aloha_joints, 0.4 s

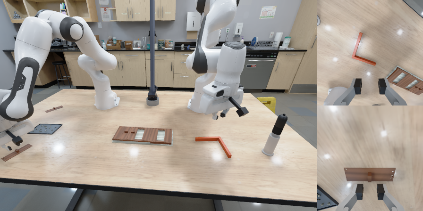R joints 3 36 -26 121 30 30 65, 573 -598 43, 0 0 -100, 93 -36 0, 24. L joints 5 -8 -4 150 0 38 32, 490 350 200, 0 0 -100, 50 -87 0, 30. Camera 1050 144 532, -88 -8 -46, -9 100 -1
[0.089, -0.136, -0.069, 2.612, -0.007, 0.665, 0.552, 0.37, 0.050, 0.621, -0.449, 2.109, 0.531, 0.526, 1.140, 0.30]

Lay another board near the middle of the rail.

[0.089, -0.136, -0.069, 2.612, -0.007, 0.666, 0.552, 0.37, 0.020, 0.667, -0.412, 2.097, 0.566, 0.486, 1.112, 0.30]
